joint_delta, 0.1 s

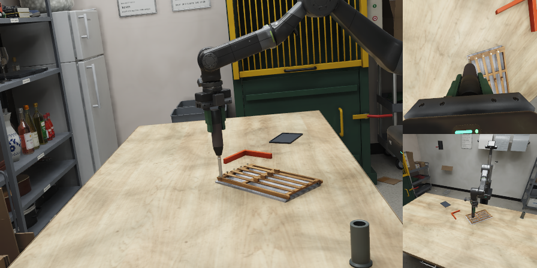R joints -6 59 46 1 74 62, 743 8 953, 0 2 -100, -84 -55 -1, 36. Torso joints 479. Base. Camera 613 1558 1312, 11 -97 -24, -99 -9 -11

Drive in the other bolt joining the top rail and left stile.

R499501504496494502490 B500500500
